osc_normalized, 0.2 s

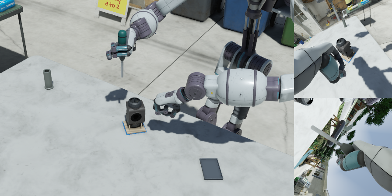R 747 -180 377, 97 -26 1, 26 97 5, 0, tips 48 76 128, 29 48 84, 8 47 83. L 615 86 132, -9 -7 -99, -57 82 0, 0, tips 24 -50 133, 28 -66 135, 9 -56 79. Base. Camera 1482 913 1112, -54 -59 -60, -76 64 5

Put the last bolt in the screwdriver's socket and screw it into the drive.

[0.028, 0.218, -0.049, 0.002, 0.004, 0.016, 1.00, 0.000, 0.000, 0.000, 0.000, 0.000, 0.000, -0.007, 0.005, 0.005, 0.045, 0.039, 0.012, -0.085, 0.074, 0.187, 1.00, 0.000, 0.000, 0.000, 0.000, 0.000, 0.000, 0.000, 0.000, 0.000, 0.000, 0.000, 0.000]
